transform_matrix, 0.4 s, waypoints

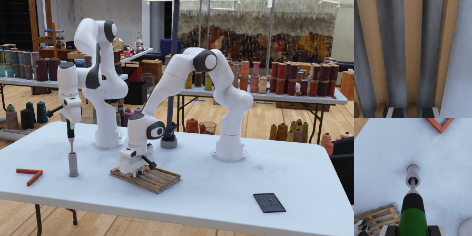R 489 -358 259, 1 0 -100, -71 -71 0, 32. L 476 -37 43, 0 0 -100, 90 -43 0, 21. Camera 1976 465 808, -93 -20 -30, -21 98 2
right matrix: 0.707 -0.707 0.005 0.489 -0.707 -0.707 -0.003 -0.358 0.006 -0.001 -1.000 0.259; gripper: 0.032
left matrix: 0.426 0.905 0.000 0.476 0.905 -0.426 -0.002 -0.037 -0.002 0.001 -1.000 0.043; gripper: 0.021

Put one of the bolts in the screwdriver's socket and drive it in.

right matrix: 0.707 -0.707 0.003 0.501 -0.707 -0.707 -0.002 -0.358 0.004 -0.001 -1.000 0.342; gripper: 0.000
left matrix: 0.402 0.916 0.001 0.478 0.916 -0.402 -0.003 -0.001 -0.002 0.002 -1.000 0.083
